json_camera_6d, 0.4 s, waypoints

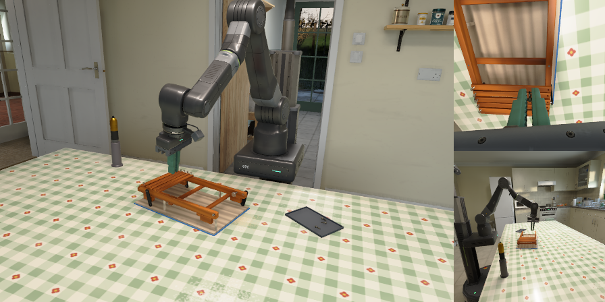R -163 53 993, -11 87 48, -51 36 -78, 6. Base. Camera 504, 3 -95 -31
{"arm": {"position": [-0.163, 0.053, 0.993], "rotation": [0.855, 0.325, -0.404, -0.507, 0.365, -0.781], "gripper": 0.006}, "base": [0.000, 0.000, 0.000]}

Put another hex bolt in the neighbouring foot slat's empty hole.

{"arm": {"position": [-0.237, 0.074, 1.014], "rotation": [0.763, 0.544, -0.350, -0.555, 0.273, -0.786], "gripper": 0.000}, "base": [0.000, 0.000, 0.000]}
